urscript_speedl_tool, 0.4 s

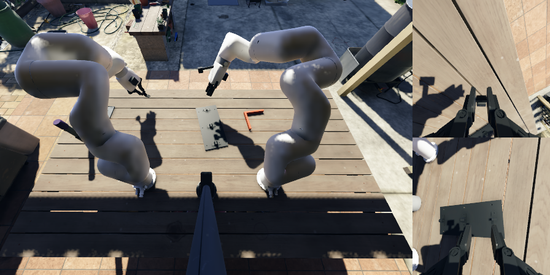R 21 614 620, -40 84 -38, -14 35 93, 34. L -412 672 675, 24 97 10, 49 -21 85, 18. Camera 788, 0 89 46, 100 0 0

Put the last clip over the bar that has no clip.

speedl(in_tool([0.026, -0.033, -0.115, 0.54, 0.58, 0.19]), a=5) # right
rq_move(157) # right
speedl(in_tool([-0.189, 0.041, -0.018, -0.63, -0.32, 0.78]), a=5) # left
rq_move(255) # left
